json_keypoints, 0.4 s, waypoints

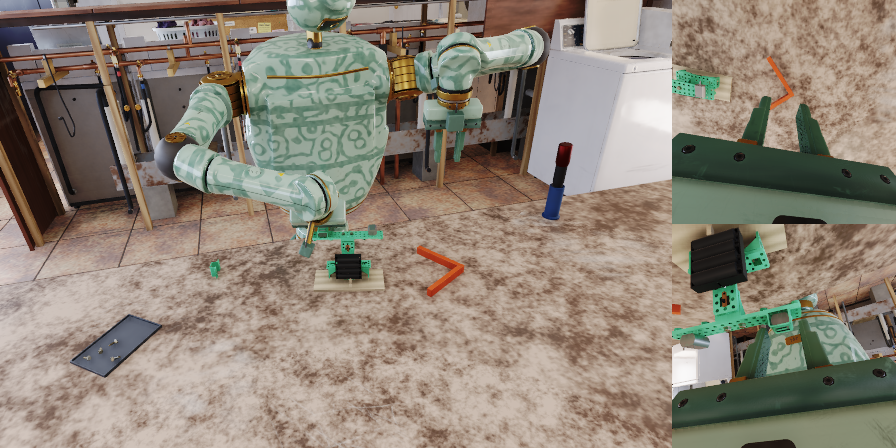R 399 -58 906, -69 16 -70, -23 -97 1, 35. L 406 229 1041, -13 3 -99, 24 97 0, 31. Base. Camera 1249 -181 1392, -86 16 -49, 21 98 -5
{"right": {"points": [482.1, -77.6, 990.2, 405.3, -31.4, 905.8, 392.5, -84.8, 906.1]}, "left": {"points": [421.7, 224.5, 1159.8, 412.2, 253.4, 1041.0, 399.9, 203.9, 1040.8]}, "base": [0.0, 0.0, 0.000]}

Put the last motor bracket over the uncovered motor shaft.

{"right": {"points": [471.6, -99.5, 1018.8, 398.3, -45.2, 935.3, 388.4, -103.9, 927.4]}, "left": {"points": [421.5, 224.5, 1159.9, 412.0, 253.5, 1041.0, 399.8, 203.9, 1040.9]}, "base": [0.0, 0.1, 0.000]}
